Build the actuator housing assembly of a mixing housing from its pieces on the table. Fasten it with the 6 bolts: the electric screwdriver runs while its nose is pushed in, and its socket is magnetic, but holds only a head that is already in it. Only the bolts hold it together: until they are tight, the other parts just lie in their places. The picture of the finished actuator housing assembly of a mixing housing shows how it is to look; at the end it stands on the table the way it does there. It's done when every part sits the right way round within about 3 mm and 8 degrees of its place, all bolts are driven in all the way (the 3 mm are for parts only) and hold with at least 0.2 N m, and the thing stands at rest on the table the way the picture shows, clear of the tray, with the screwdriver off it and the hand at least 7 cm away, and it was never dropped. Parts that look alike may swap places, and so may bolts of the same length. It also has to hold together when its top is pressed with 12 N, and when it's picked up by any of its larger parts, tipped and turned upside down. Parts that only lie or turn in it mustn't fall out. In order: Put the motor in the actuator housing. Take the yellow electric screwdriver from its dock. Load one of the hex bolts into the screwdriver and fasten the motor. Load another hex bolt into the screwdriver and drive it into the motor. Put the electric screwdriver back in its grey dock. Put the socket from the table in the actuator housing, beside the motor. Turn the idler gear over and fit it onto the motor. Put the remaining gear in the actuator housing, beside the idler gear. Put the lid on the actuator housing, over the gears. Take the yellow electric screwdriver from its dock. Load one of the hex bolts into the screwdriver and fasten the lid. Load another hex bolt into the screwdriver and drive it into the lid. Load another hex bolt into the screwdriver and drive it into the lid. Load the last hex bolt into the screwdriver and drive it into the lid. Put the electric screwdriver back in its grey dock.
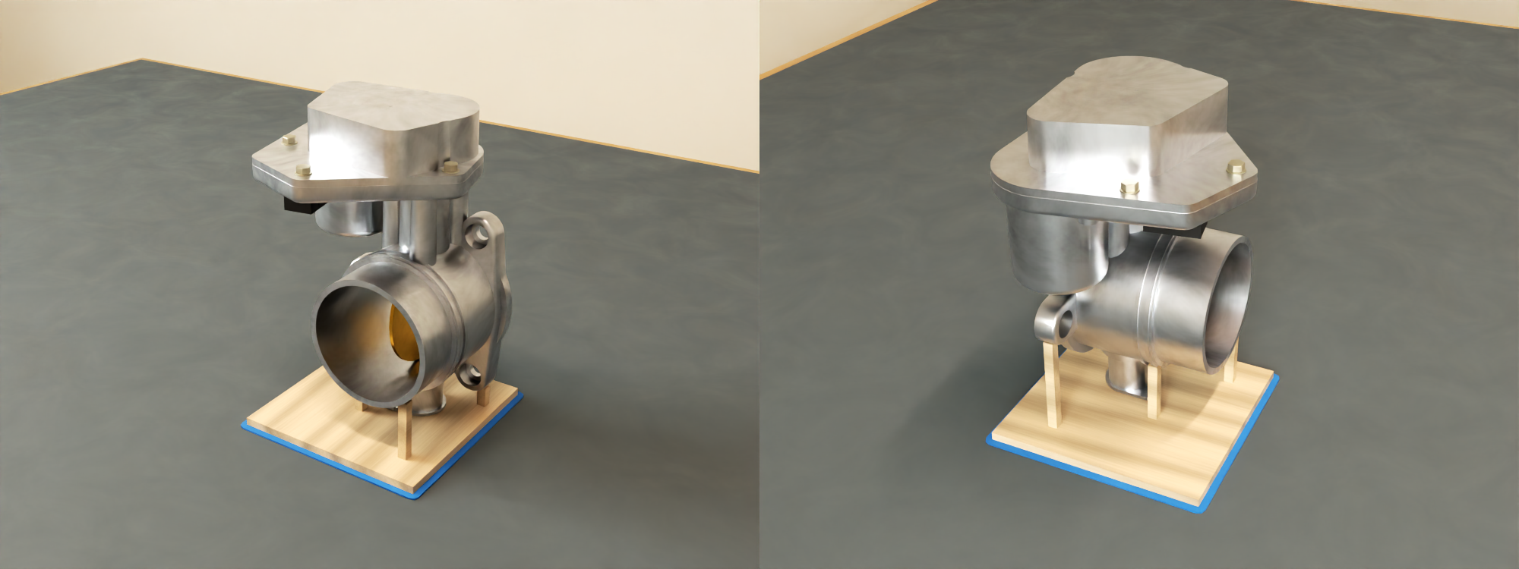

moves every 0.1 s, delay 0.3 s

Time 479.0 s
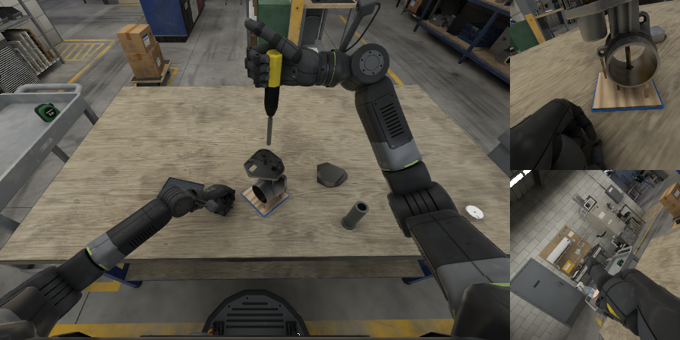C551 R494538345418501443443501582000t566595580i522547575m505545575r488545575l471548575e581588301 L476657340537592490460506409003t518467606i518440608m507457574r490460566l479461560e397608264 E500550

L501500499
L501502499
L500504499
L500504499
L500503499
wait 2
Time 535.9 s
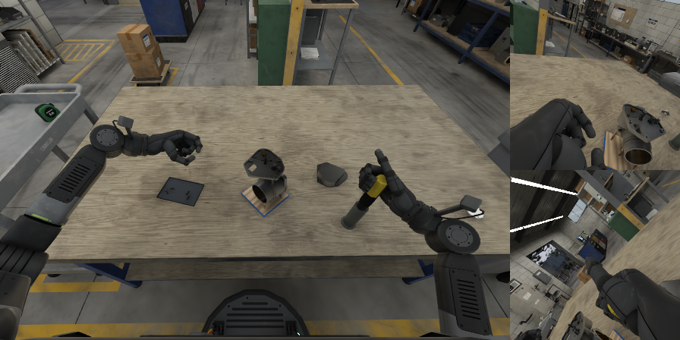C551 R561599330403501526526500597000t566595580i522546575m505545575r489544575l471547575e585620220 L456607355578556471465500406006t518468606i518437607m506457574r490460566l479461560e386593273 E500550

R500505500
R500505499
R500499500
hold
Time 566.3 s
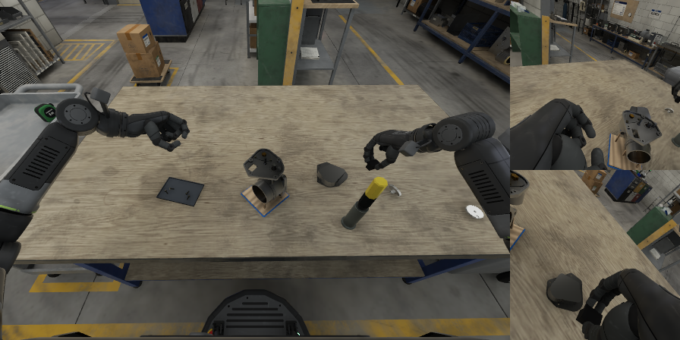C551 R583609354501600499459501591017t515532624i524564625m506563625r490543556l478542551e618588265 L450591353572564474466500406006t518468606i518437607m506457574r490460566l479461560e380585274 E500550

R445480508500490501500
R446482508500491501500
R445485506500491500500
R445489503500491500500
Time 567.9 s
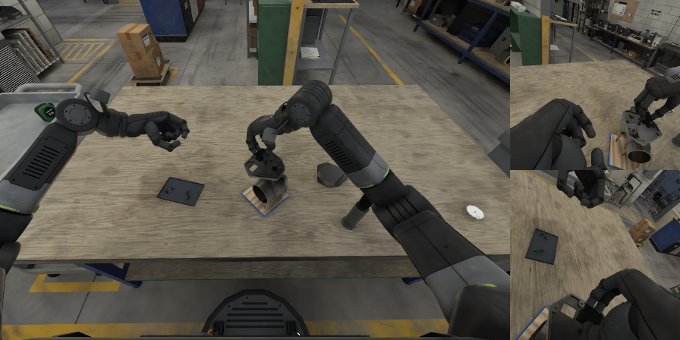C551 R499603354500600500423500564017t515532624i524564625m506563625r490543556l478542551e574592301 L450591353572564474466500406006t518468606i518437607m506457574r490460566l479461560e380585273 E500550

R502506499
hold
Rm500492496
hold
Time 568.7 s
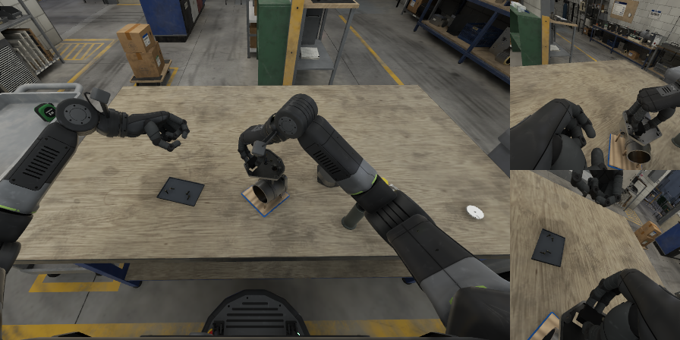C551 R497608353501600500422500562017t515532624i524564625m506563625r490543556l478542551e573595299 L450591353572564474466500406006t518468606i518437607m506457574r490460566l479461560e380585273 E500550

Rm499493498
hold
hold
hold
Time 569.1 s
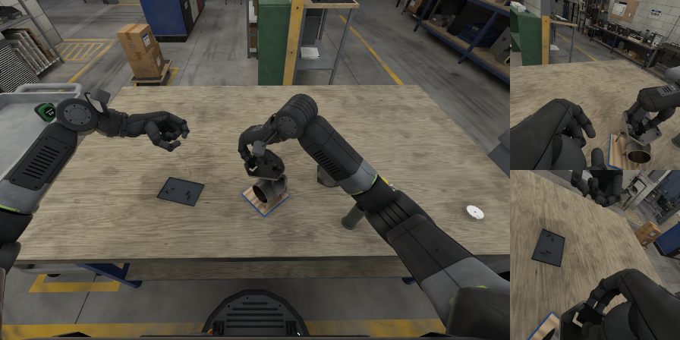C551 R497608353501600500422500562017t515531625i524564625m506563625r490543556l478542551e573595299 L450591353572564474466500406006t518468606i518437607m506457574r490460566l479461560e380585273 E500550

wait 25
Rt500514496
hold
hold
hold
hold
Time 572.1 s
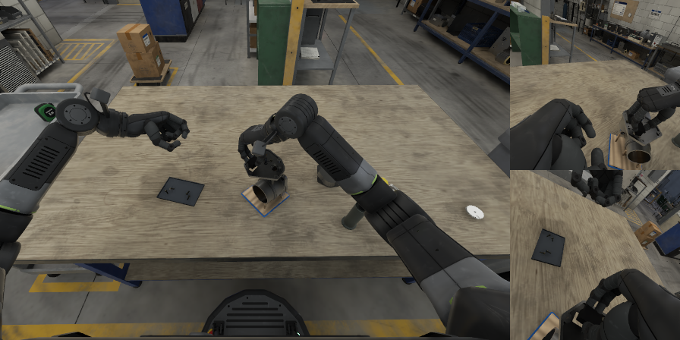C551 R497608353501600500422500562017t515531625i524564625m505563625r490543556l478542551e573595299 L450591353572564474466500406006t518468606i518437607m506457574r490460566l479461560e380585273 E500550

Rt501514496
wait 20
Rt502514496
Rm501493497
hold
Rt501514496m500493497
hold
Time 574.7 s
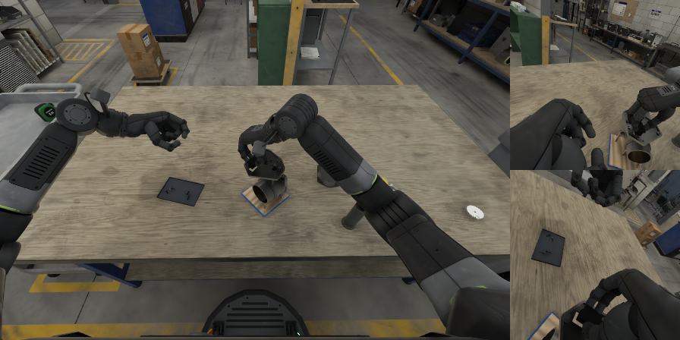C551 R497608353501600500422500562017t515531625i524564625m505563625r490543556l478542551e573595299 L450591353572564474466500406006t518468606i518437607m506457574r490460566l479461560e380585273 E500550

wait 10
R500499499500499498500
R500500499499498495500
R499500499499497492500
R498500500499497490500
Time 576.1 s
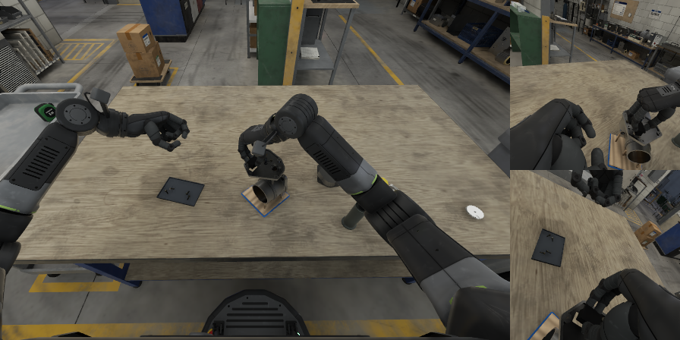C551 R497608353501600500422500562017t515531625i524564625m506563625r490543556l478542551e573595299 L450591353572564474466500406006t518468606i518437607m506457574r490460566l479461560e380585273 E500550

R498500500499497491500
R499500500499497493500
R501500499499498496500
hold
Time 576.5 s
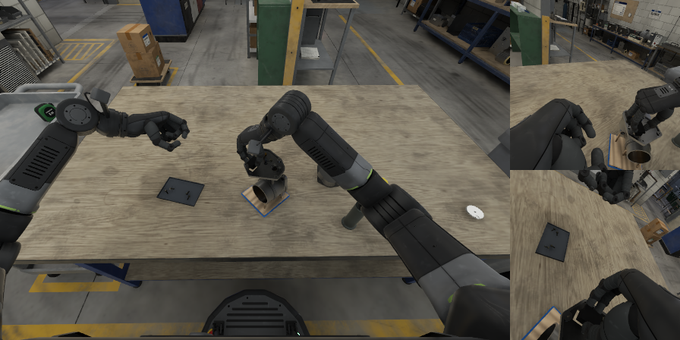C551 R496609353512599499420510559017t515531625i524564625m506563625r490543556l478542551e569591303 L450591353572564474466500406006t518468606i518437607m506457574r490460566l479461560e380585273 E500550

hold
hold
hold
hold
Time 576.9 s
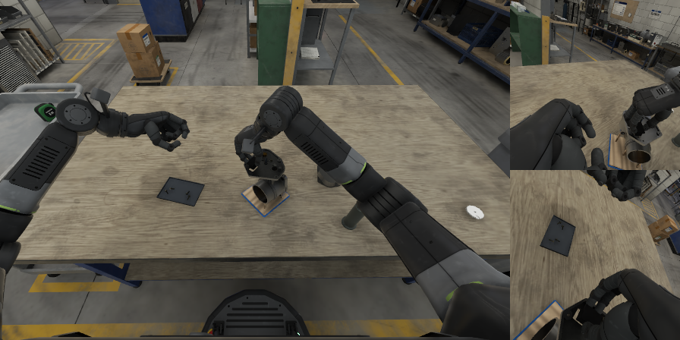C551 R496609353517599498419515557017t515531625i524564625m506563625r490543556l478542551e568590304 L450591353572564474466500406006t518468606i518437607m506457574r490460566l479461560e380585273 E500550

hold
R500500499
R500502499
hold
R500502498500500499500
hold
R499500498500500500500
R499499499
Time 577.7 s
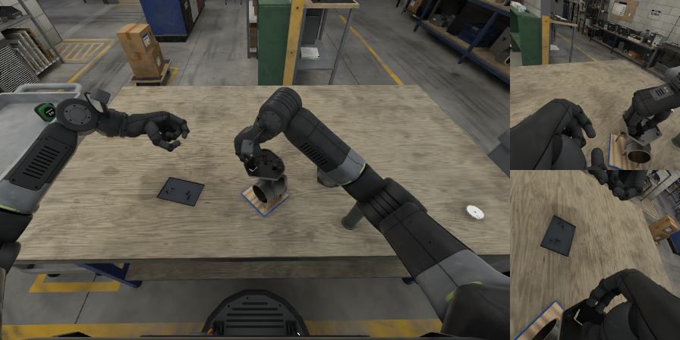C551 R496610353517599498419515557017t515531625i524564625m506563625r490543556l478542551e568590304 L450591353572564474466500406006t518468606i518437607m506457574r490460566l479461560e380585273 E500550

R499499499500500502500
R501500499501500503500
R502501498501500505500
R504502498501500508500m500494498
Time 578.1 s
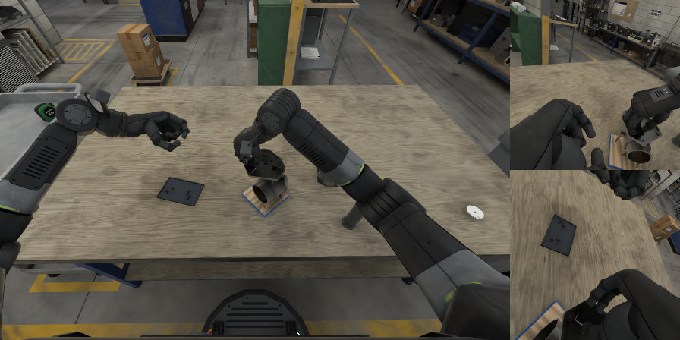C551 R495610353517599498420515557017t515531625i524564625m506563625r490543556l478542551e568590304 L450591353572564474466500406006t518468606i518437607m506457574r490460566l479461560e380585273 E500550

R505503498500500509500
R506505499500500509500
R500499499500500498500
hold
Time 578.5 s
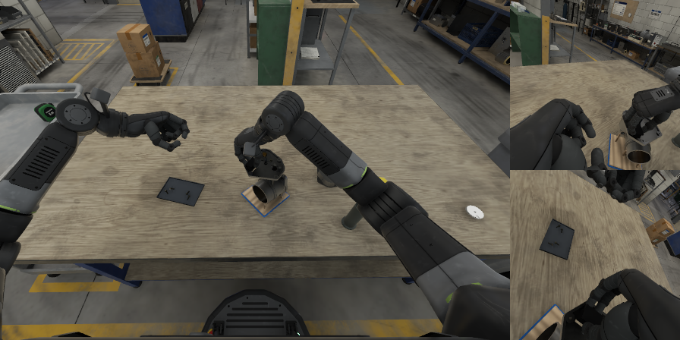C551 R495610353509600499419508558017t515531625i524563625m506563625r490543556l478542551e571593301 L450591353572564474466500406006t518468606i518437607m506457574r490460566l479461560e380585273 E500550

hold
R501500500
hold
hold
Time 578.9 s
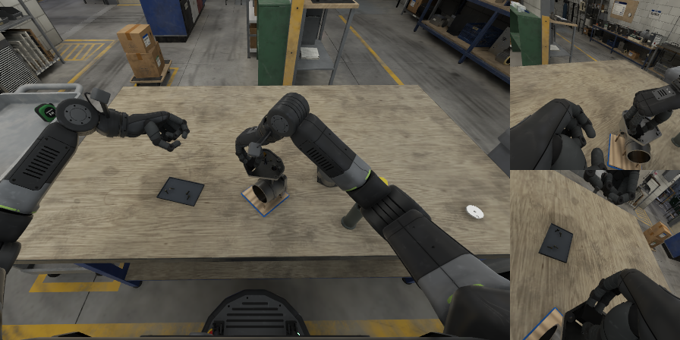C551 R495610353509600500418507557017t515531625i524564625m506563625r490543556l478542551e570593302 L450591353572564474466500406006t518468606i518437607m506457574r490460566l479461560e380585274 E500550

hold
hold
hold
hold
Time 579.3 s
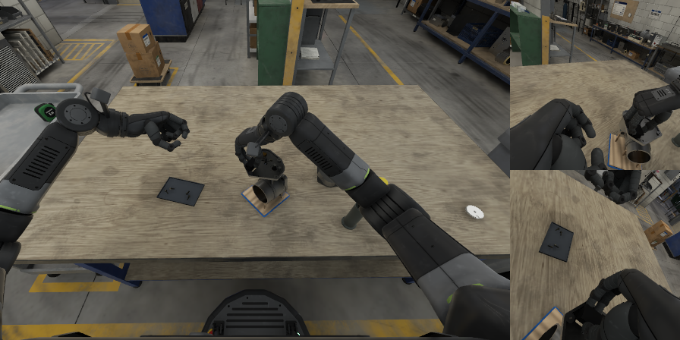C551 R495610353509600499419508558017t515531625i524564625m506563625r490543556l478542551e570593302 L450591353572564474466500406006t518468606i518437607m506457574r490460566l479461560e380585274 E500550

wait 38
R501498499
R501496499
R501494499
R501494499t502515495
hold
Rm499493497
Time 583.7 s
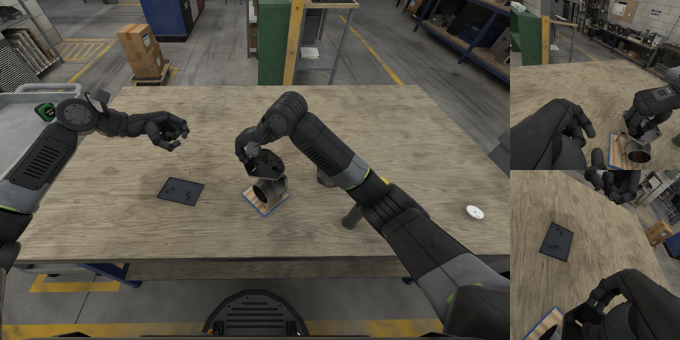C551 R495610353509600499419508558017t515531625i524564625m506563625r490543556l478542551e570592302 L450591353572564474466500406006t518468606i518437607m506457574r490460566l479461560e380585273 E500550

hold
Rt501514496
hold
hold
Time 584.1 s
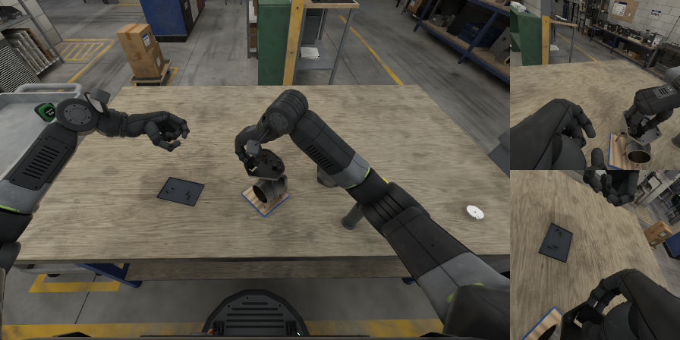C551 R495609353509600499419508558017t516532624i524564625m505563625r490543556l478542551e570592302 L450591353572564474466500406006t518468606i518437607m506457574r490460566l479461560e380585273 E500550

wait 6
Rt500514496
hold
hold
hold
hold
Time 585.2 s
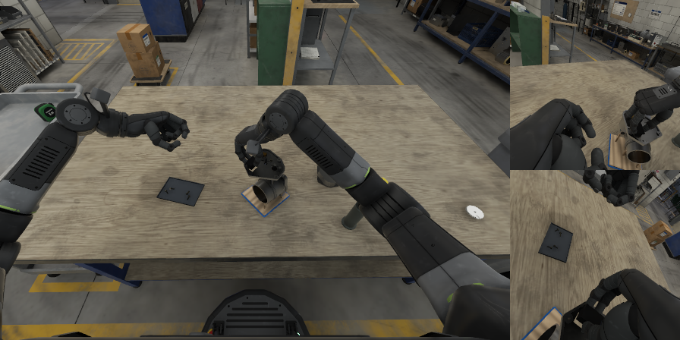C551 R495609353509600499419508558017t515532624i524564625m505563625r490543556l478542551e570592302 L450591353572564474466500406006t518468606i518437607m506457574r490460566l479461560e380585273 E500550

Rm500493498
hold
hold
hold
hold
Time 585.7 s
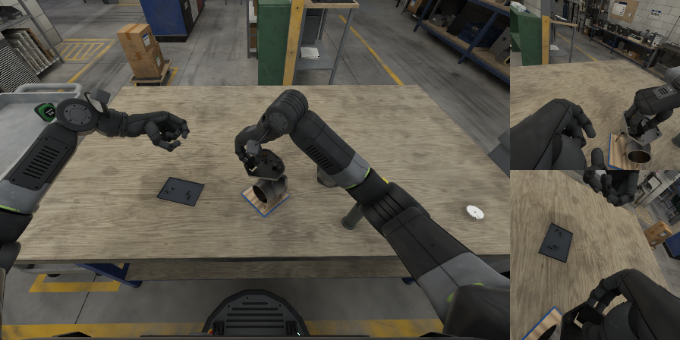C551 R495609353509600499419508558017t515532624i524564625m505563625r490543556l478542551e570592302 L450591353572564474466500406006t518468606i518437607m506457574r490460566l479461560e380585273 E500550

hold
hold
hold
Rt501514496
hold
hold
hold
hold
hold
Rm500492497
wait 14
R501499499500500499500
R501499499500501498500
R501499500500502496500
R502500500500503495500
R502500500500502494500
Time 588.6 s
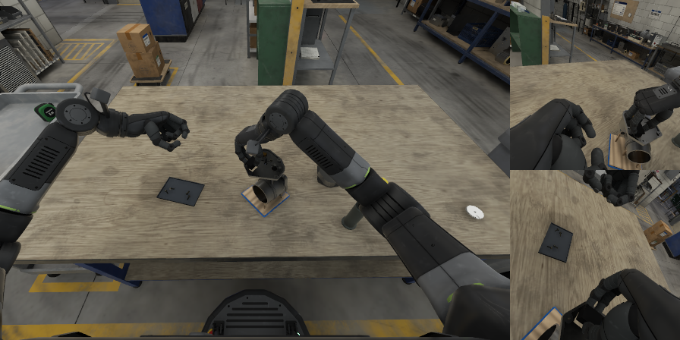C551 R495609353510600499419508558017t515532624i524564625m506563626r490543556l478542551e570592302 L450591353572564474466500406006t518468606i518437607m506457574r490460566l479461560e380585273 E500550

R502499499500502495500
R501498499500502496500
R501499499
hold
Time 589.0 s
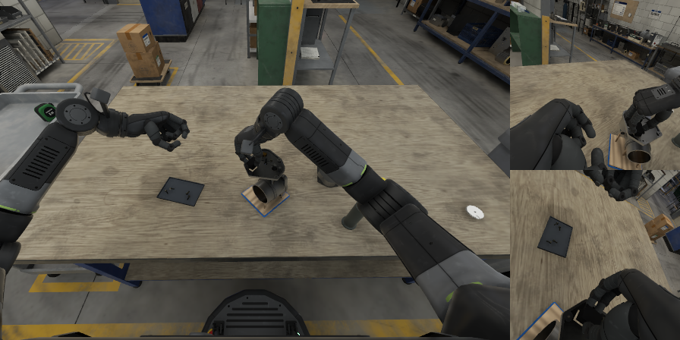C551 R496609353516599499421513560017t515532624i524564625m506563626r490543556l478542551e568590303 L450591353572564474466500406006t518468606i518437607m506457574r490460566l479461560e380585273 E500550

hold
hold
Rm500492496
hold
Rt502514496
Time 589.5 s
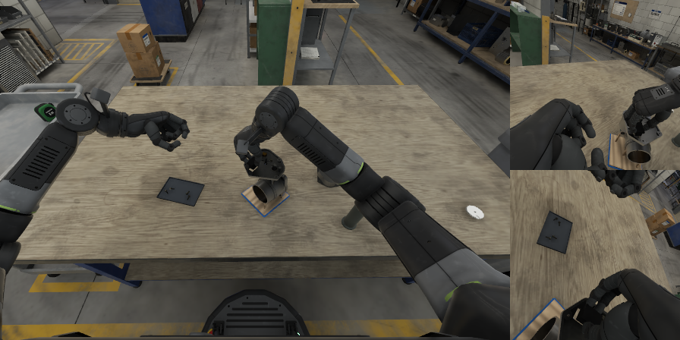C551 R496609353519598498423516561017t515532624i524564625m506563626r490543556l478542551e567589304 L450591353572564474466500406006t518468606i518437607m506457574r490460566l479461560e380585273 E500550

R501501499
R501502499t501514496
R501502499
R501501499
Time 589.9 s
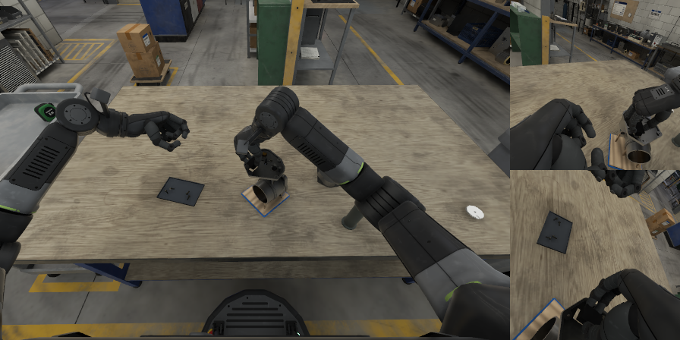C551 R496609353519598498423516561017t515531625i524564625m506563625r490543556l478542551e567589304 L450591353572564474466500406006t518468606i518437607m506457574r490460566l479461560e380585273 E500550

R500500498
R499500498m500493498
R498500498500499501500
hold
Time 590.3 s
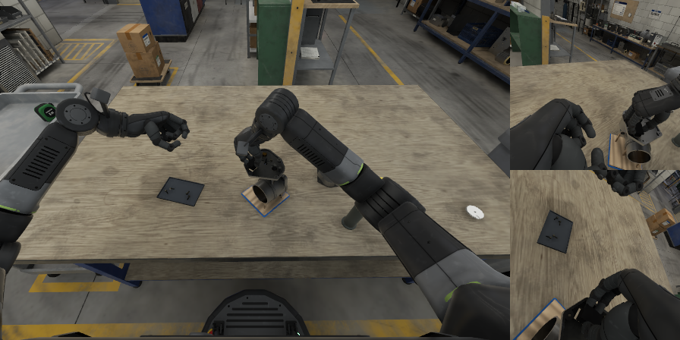C551 R496610353519598498423516561017t516531625i524564625m506563625r490543556l478542551e568590304 L450591353572564474466500406006t518468606i518437607m506457574r490460566l479461560e380585273 E500550

R501500499500500504500m500492497
R503500499500500506500
R505501499501500509500
R505502499501500509500
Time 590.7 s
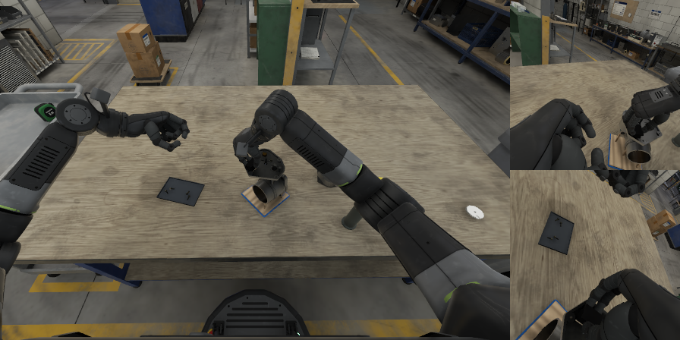C551 R495610353518598498422516561017t515532624i524564625m506563626r490543556l478542551e567590304 L450591353572564474466500406006t518468606i518437607m506457574r490460566l479461560e380585273 E500550

R506504499501500509500
R504504499500500507500
R503504499
R502506499500500502500
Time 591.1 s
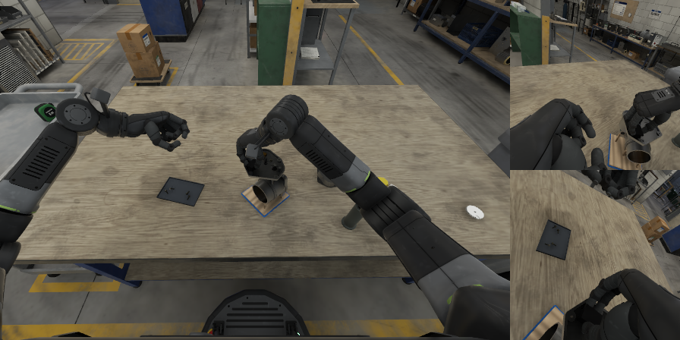C551 R496612353506600499421506561017t515532624i524564625m506563626r490543556l478542551e572594300 L450591353572564474466500406006t518468606i518437607m506457574r490460566l479461560e380585273 E500550

R501499499500500500500
Rm499494498
hold
hold
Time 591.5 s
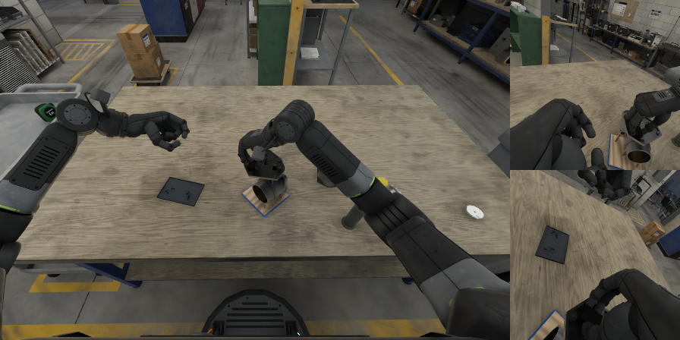C551 R497612353502600500421502561017t515531625i524563625m506562625r490543556l478542551e573596298 L450591353572564474466500406006t518468606i518437607m506457574r490460566l479461560e380585274 E500550

hold
hold
hold
hold
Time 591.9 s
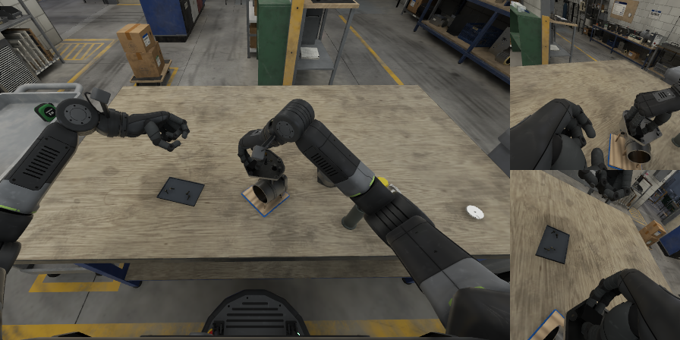C551 R497612353503600499421503561017t515531625i524564625m506563625r490543556l478542551e573596299 L450591353572564474466500406006t518468606i518437607m506457574r490460566l479461560e380585273 E500550

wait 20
Rt500515495
hold
hold
hold
hold
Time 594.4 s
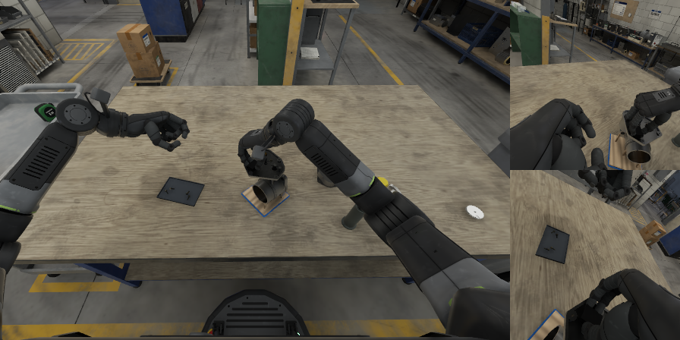C551 R497612353503600499421503561017t515531625i524564625m506563625r490543556l478542551e573596299 L450591353572564474466500406006t518468606i518437607m506457574r490460566l479461560e380585273 E500550

hold
hold
hold
hold
Rm500494498
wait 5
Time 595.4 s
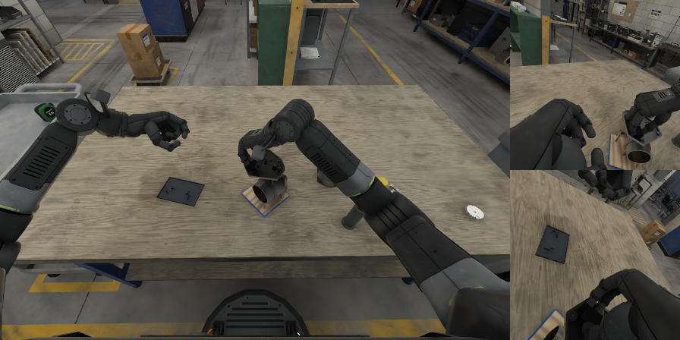C551 R497612353503600499421503561017t515531624i524564625m506563625r490543556l478542551e573596299 L450591353572564474466500406006t518468606i518437607m506457574r490460566l479461560e380585273 E500550

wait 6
Rt501509498i500497499m500496499
Rt500502500i500499500m500499500
Rt500499500i500501500m500501500
Rt500499500i500502500m500502500
Rt500499499i500502500m500503500
Rt500498499i500503500m500503500
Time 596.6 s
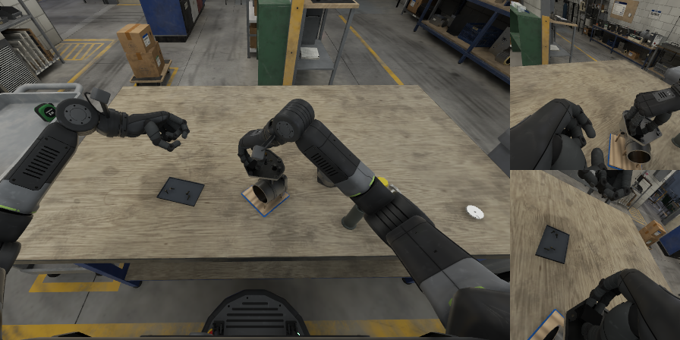C551 R497612353503600499421503561019t515529625i524564625m506563625r490543556l478542551e573596299 L450591353572564474466500406006t518468606i518437607m506457574r490460566l479461560e380585273 E500550

Rt500497499i500505500m500505500
Rt500497500i500505500m500505501
Ri500505500m500505501
Ri500505501m500505502
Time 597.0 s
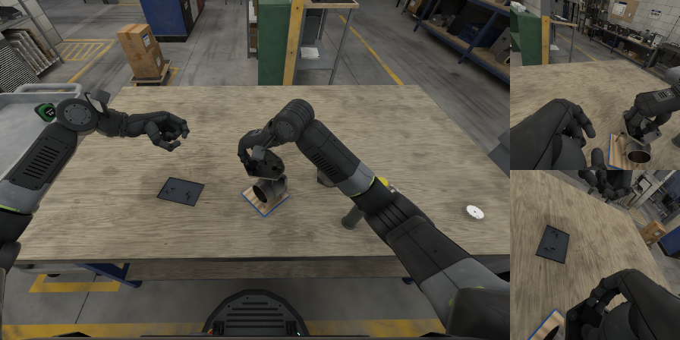C551 R497612353503600499421503561024t515527624i524566624m506565624r490543556l478542551e573596299 L450591353572564474466500406006t518468606i518437607m506457574r490460566l479461560e380585273 E500550

R501500499i501504501
hold
R501499499t500501500
R500494499
R500486499
R501476498t500499500i500498500m500501500r500499501l500499501
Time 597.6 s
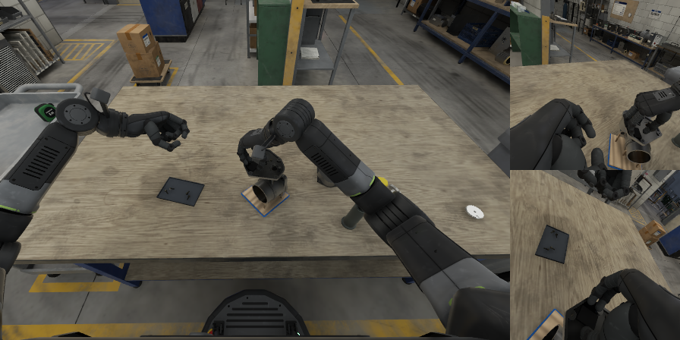C551 R497612353503600499421502561029t515525624i524570625m506569625r490543556l478542551e573595299 L450591353572564474466500406006t518468606i518437607m506457574r490460566l479461560e380585274 E500550

R502472498i499497500m500498499r500499502l500499504
R502474498i499497500r500498506l500499503
R501480499r500499504l501499506
R501488499r500499507
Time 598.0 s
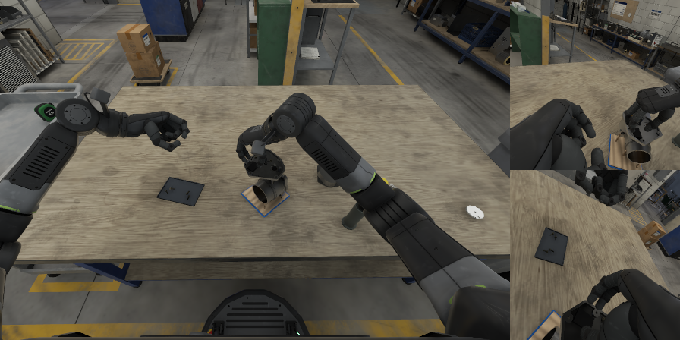C551 R497606353503600499421503561031t515525624i524571625m506571626r490542556l478541552e572592301 L450591353572564474466500406006t518468606i518437607m506457574r490460566l479461560e380585273 E500550

Rl501499504
Rr500499503
Rr500500501
hold
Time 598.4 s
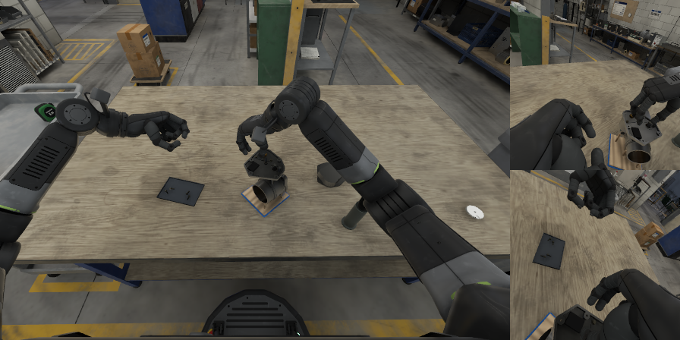C551 R497600353503600499421503561029t515525624i524569625m506569625r490541564l479539558e572590303 L450591353572564474466500406006t518468606i518437607m506457574r490460566l479461560e380585273 E500550

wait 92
B500494500
B500481500
B500464500
B500451500
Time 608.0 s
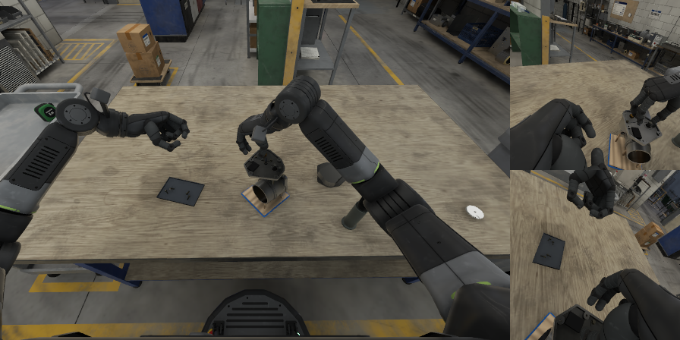C551 R497600353503600499421503561029t515525624i524569625m506569625r490540566l479539559e573590303 L450591353573564474466500406006t518468606i518437607m506457574r490460566l479461560e381585273 E500550

B500445500
R503499499 B500447500
B500456500
B500470501
